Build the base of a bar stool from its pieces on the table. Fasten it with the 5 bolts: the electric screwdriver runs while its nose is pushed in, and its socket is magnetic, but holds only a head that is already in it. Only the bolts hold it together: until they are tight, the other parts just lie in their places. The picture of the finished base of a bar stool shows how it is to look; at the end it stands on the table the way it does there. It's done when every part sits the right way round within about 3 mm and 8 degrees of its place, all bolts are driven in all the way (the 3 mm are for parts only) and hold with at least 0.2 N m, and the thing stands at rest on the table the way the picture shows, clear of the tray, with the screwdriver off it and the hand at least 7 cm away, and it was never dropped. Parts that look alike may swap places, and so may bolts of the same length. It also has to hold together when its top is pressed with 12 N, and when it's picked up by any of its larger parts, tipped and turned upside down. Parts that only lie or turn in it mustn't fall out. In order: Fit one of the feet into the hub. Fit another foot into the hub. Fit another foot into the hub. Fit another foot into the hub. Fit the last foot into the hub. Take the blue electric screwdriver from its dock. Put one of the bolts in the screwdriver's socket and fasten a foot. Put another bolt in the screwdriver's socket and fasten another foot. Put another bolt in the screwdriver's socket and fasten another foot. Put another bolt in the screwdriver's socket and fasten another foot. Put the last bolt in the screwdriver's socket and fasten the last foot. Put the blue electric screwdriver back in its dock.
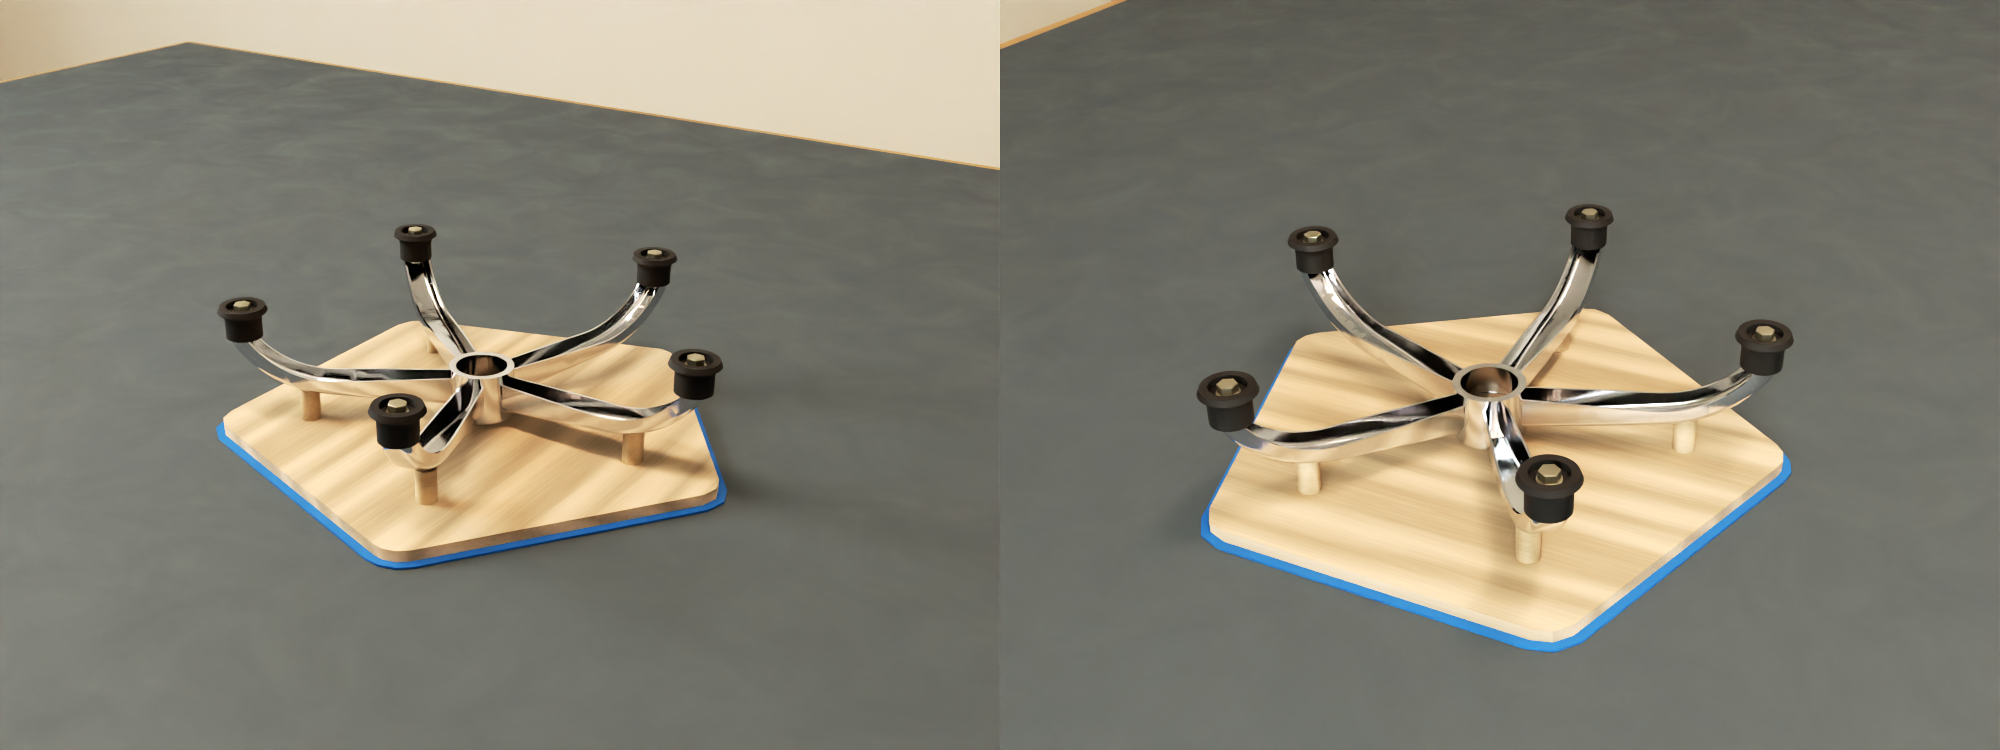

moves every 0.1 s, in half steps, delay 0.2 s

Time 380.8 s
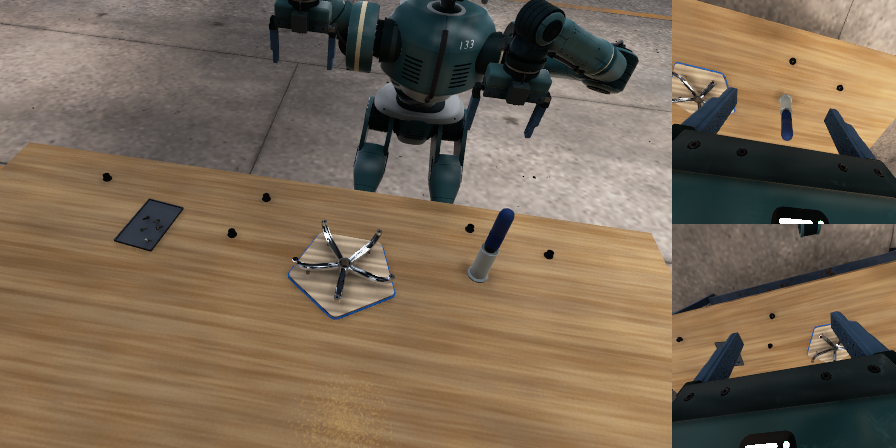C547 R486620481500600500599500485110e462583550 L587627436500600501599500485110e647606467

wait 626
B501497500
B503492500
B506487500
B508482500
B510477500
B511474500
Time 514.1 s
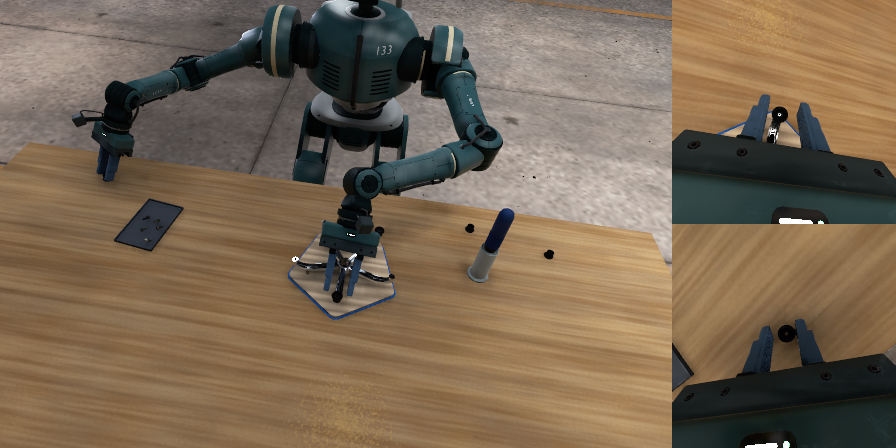C547 R358699468467587462425500566025e399673557 L509682372483571431402493517035e584644446

hold
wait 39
R500494500 L500496500500500504500
R502482501499498497500 L499492502500498509500
R511464496496494494500 L498484504503496517500
R520450492492490489500 L498476508508494526505
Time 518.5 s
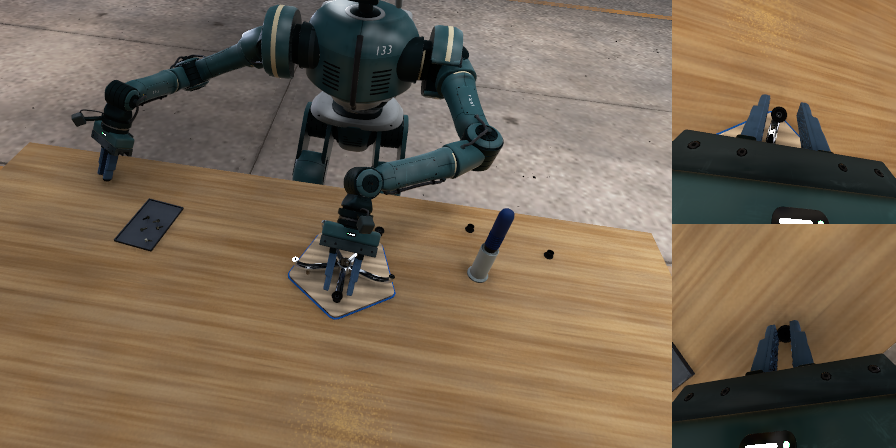C547 R358698468468587462425501566016e399673557 L509681372481570431402490517035e585644446

R536442484490488484500 L495470515510492534500
R555438477489486481500 L490468522512492541500
R569442471488482479500 L489470528514492544500
R581452465486482478500 L490472535517492544500
R587458462484482477500 L486474538520492543500
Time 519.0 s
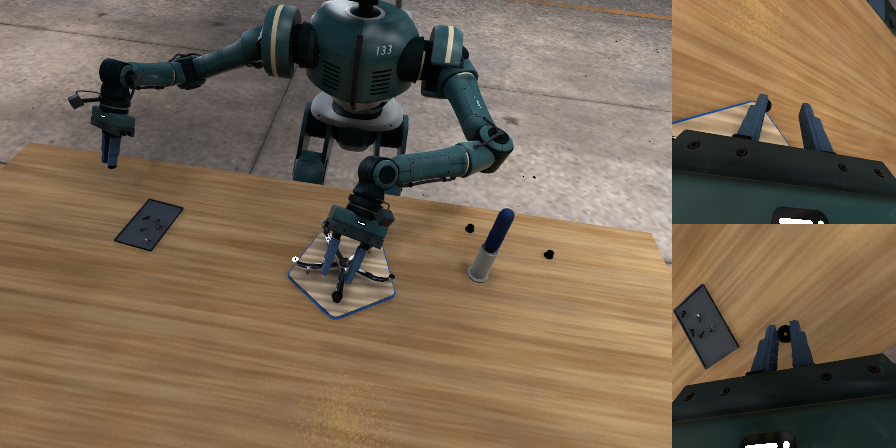C547 R368684464484586452419516557016e398671555 L507674376465568436409460508040e591646447

R591460463484482477500 L485474537521492543500
R591460463486482478500 L486476538522492542500
R591458462485482480500 L486476538523494540500e523516511
R588460460483482479500e500502471 L486478538526494539500
R583466460484484477500 L487476540527496537500
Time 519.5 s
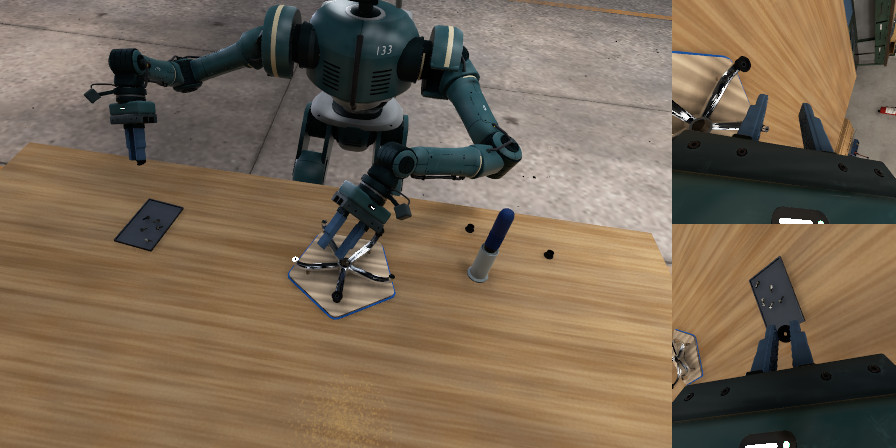C547 R392672454510580440417540539016e396670549 L504666386443561445432427490040e599653450

R583466460486484478500 L488478539528496538500
R585462461485482480500 L489478537529496536500
R590458459483482479500e504508460 L488480539530498534500
R592460460483484479500 L487478540532500535500
R591466463483484479500 L487478540533500533500
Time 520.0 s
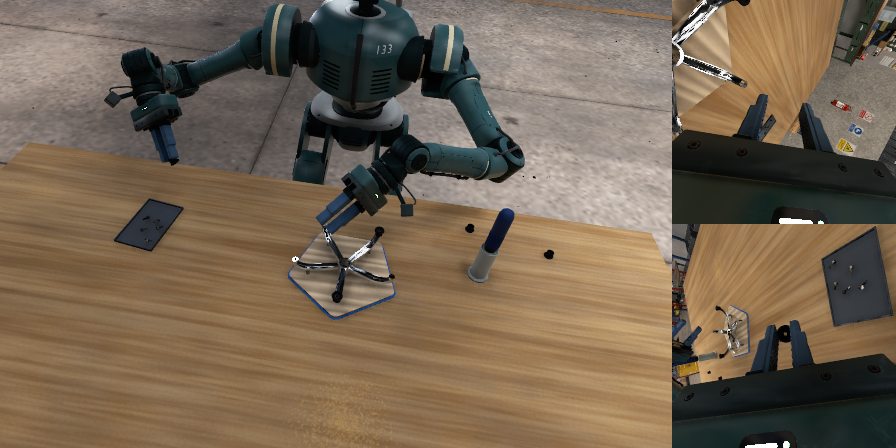C547 R416661442536566434422560518016e396669541 L501660397425551457462414465040e604658453

R589468463484484477500 L488474539536502532500
R586468463484484477500 L486474538536502531500
R588464464483484479500e529530443 L482476538535504528500
R588462464483484479500 L478476536537506529500
R588464464483484479500 L478476532538506527500
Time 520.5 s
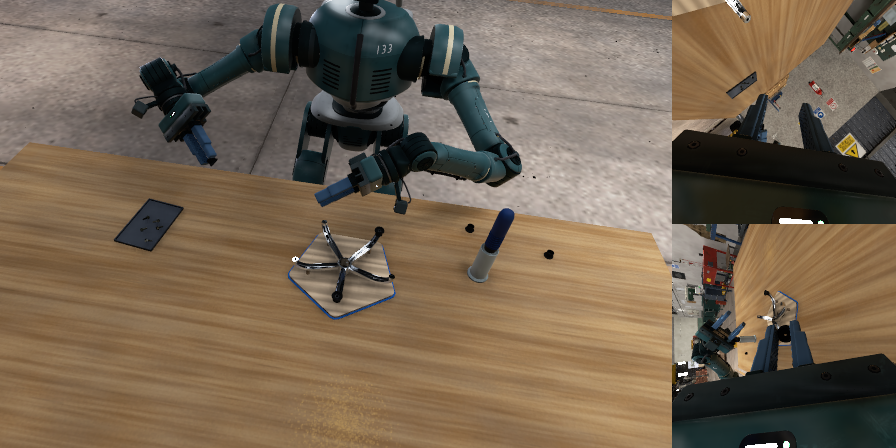C547 R441652432558546433435576497016e399674528 L497653408411537472488424437040e605664456

R587464462483484479500 L475478528539506525500
R586462459483484479500 L467478522539508525500
R582468464485486480500 L464482516536508522500
R575478474486488482500e550526455 L466486510532508517500
R558486485489492486500 L472488507523506513500
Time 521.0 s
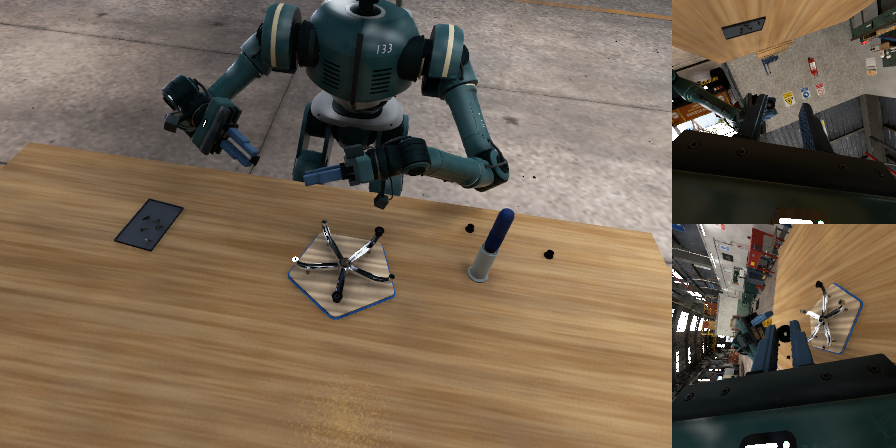C547 R466641421575523438454585475016e410680510 L490647416403521490499451413040e600670457

R536494490493496492500 L482494505512504508500
R518498495 L489496504505502503500
R505500498498498499500
hold
hold
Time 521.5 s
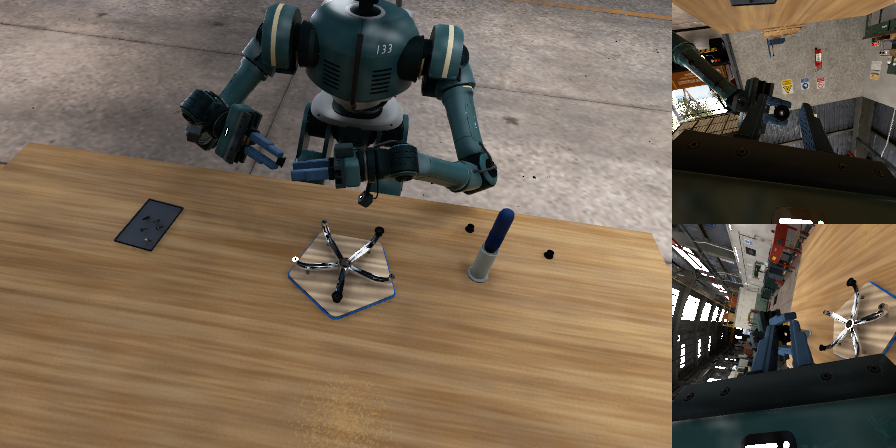C547 R477639418580512441463587467016e418685502 L484644417401514496498465407040e594672456

hold
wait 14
L500500500502500501494
L497498501
L493496501
L488490501
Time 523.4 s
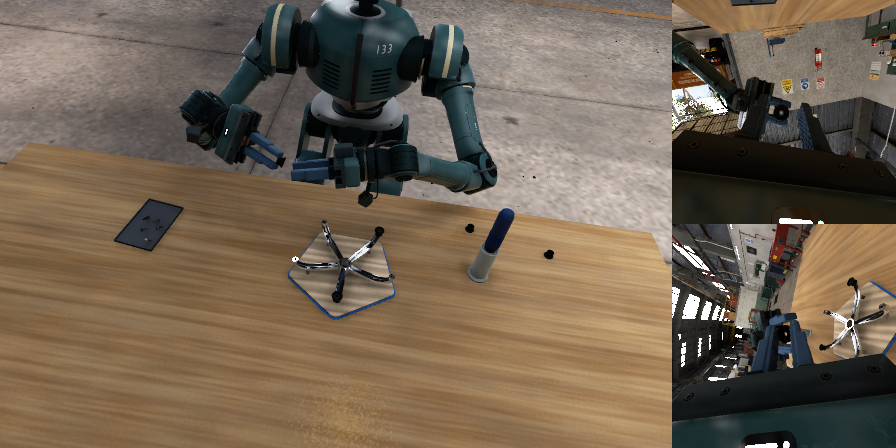C547 R477639418580512442463587466016e419685502 L484644417401514496498465406034e594672456

L486488502
L485488504
L483492503
L486494502
L492496503
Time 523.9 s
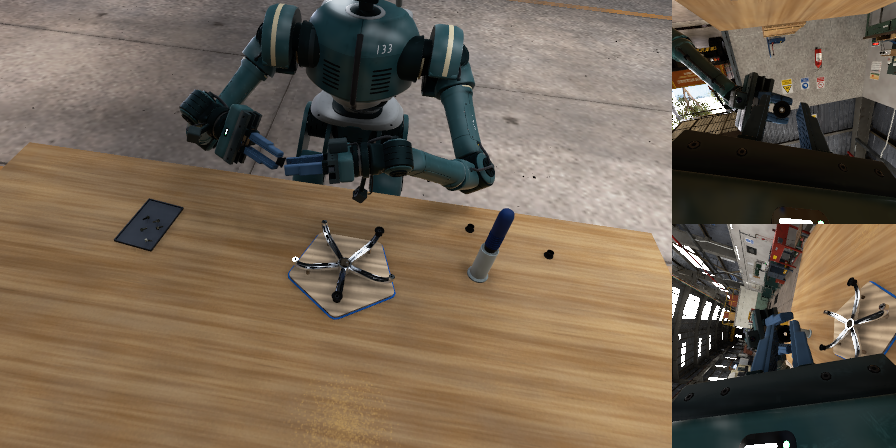C547 R477639418580512442463587466016e419685502 L481642418401514496498465406034e591671455

hold
hold
L500500500500500500466
hold
hold
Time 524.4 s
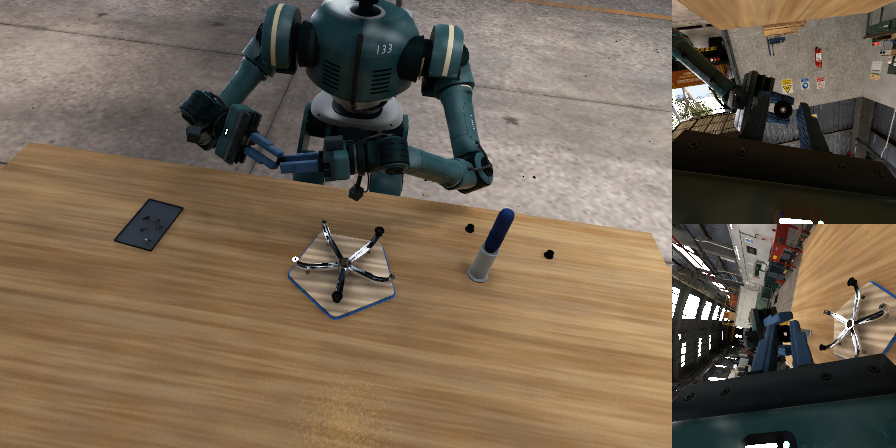C547 R477639418580512442463587466016e419685502 L479641419401514496498465406034e590670454

hold
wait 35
R500500500500500500516
hold
hold
hold
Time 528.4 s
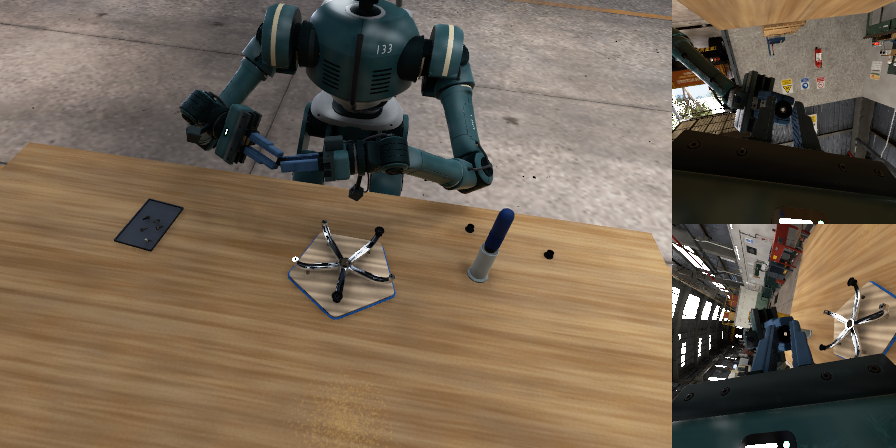C547 R477639418580512442463587466017e419685502 L479641418401514496498465406021e590670454

hold
R496498500 L504502500498500499500
R493496501 L512506499495500497500
R488496503 L520512496486502493500
R483494503500502500500 L526518492470502488500
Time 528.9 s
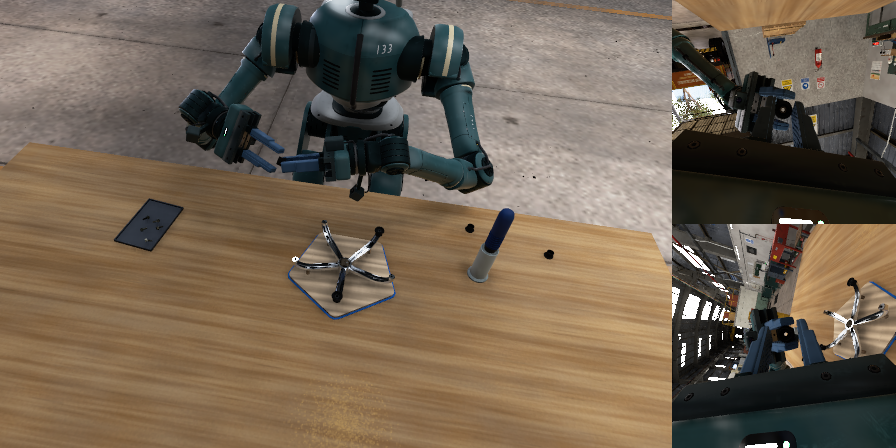C547 R476639418580512442463587466032e419685502 L480642418401515496498464407021e590670454

R476492504501504498500 L528524487452506479500
R473490505500506500500 L526532482439508471500
R472492502500506500500 L519538478432512466500
R478492500500506500500 L514542476429518462500
R483494499500506500500 L508542473429522459500
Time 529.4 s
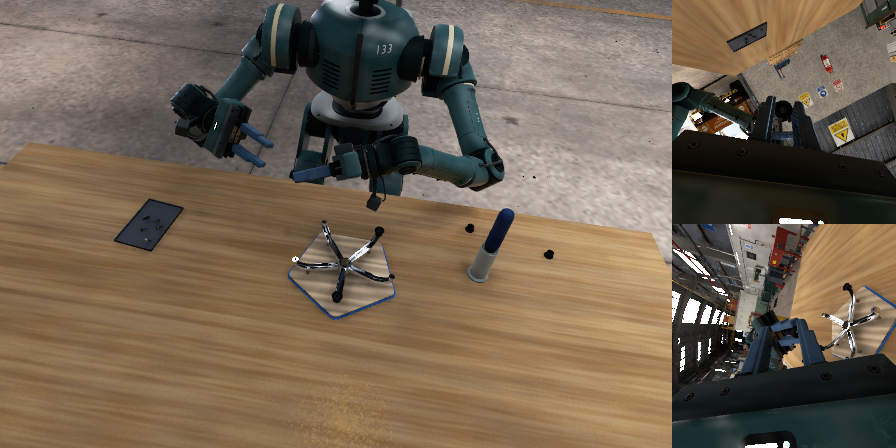C547 R471636419578512439462587468032e416684504 L486648415405530492484431429021e596667454

R489496499 L507542472430524460500
L506540474433528459500
L508542475436534458500
L508542475439538456500
L508544475442540455500
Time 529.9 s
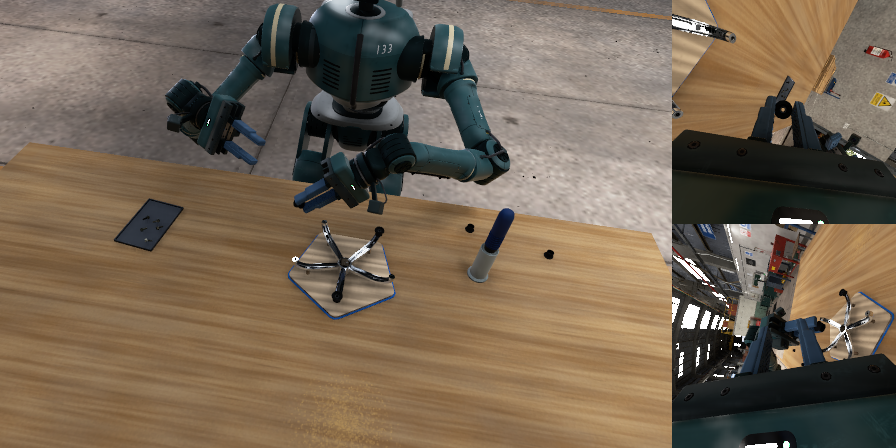C547 R467635419576511437461587469032e414683506 L489660408419556485444417493021e595658450

L507544477444544455500
L507544477448546455500
L505542480452550453500
L502540487456550453500
L503538495464546459500
